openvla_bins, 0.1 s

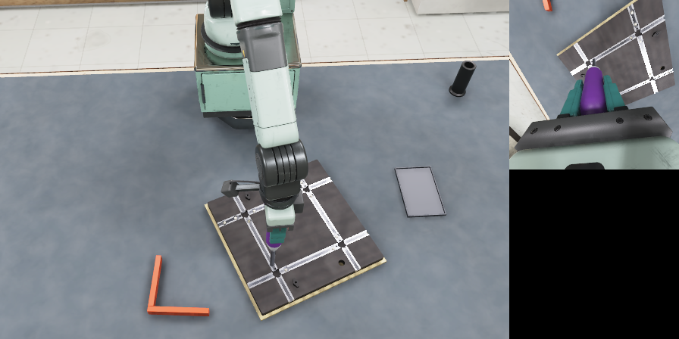R 42 117 1002, -1 58 81, -9 -81 58, 34. Camera 1071, 0 -58 -81

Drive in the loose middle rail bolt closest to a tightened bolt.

128 128 129 128 128 128 66
